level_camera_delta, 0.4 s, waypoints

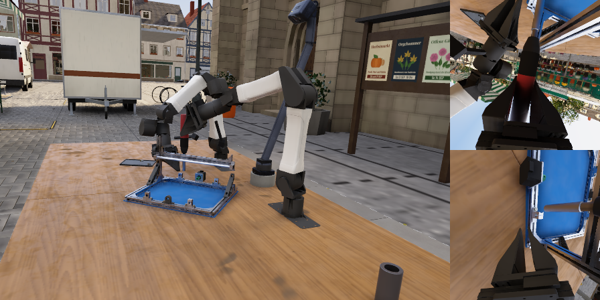R -170 360 1281, 20 83 -52, -5 -52 -85, 13. L -141 209 1224, -90 42 16, -16 3 -99, 31. Camera 408, 1 21 98, 100 -5 0

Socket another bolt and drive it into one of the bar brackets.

R500500500 L500496500500500500490
